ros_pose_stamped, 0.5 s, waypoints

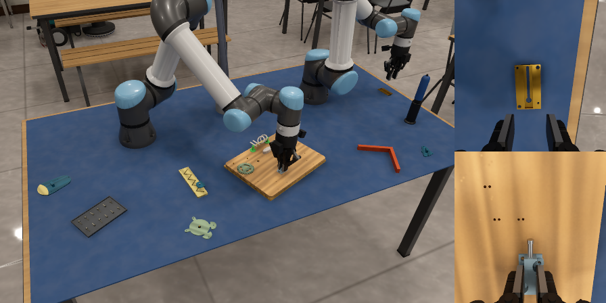R 486 11 48, 0 0 -100, 95 32 0, 10. L 170 779 101, 0 0 -100, -5 100 0, 30. Camera 1337 -579 925, -71 31 -63, 40 92 1
right_pose: {position: {x: 0.4857, y: 0.0109, z: 0.0482}, orientation: {x: 0.583, y: 0.812, z: 0.000, w: 0.001}}
right_gripper: {position: 0.0099}
left_pose: {position: {x: 0.1696, y: 0.7786, z: 0.1006}, orientation: {x: -0.024, y: 1.000, z: -0.001, w: 0.001}}
left_gripper: {position: 0.0298}

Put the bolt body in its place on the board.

right_pose: {position: {x: 0.4853, y: 0.0098, z: 0.0602}, orientation: {x: 0.513, y: 0.858, z: 0.002, w: 0.001}}
right_gripper: {position: 0.0002}
left_pose: {position: {x: 0.1694, y: 0.7786, z: 0.1006}, orientation: {x: -0.024, y: 1.000, z: -0.001, w: 0.001}}
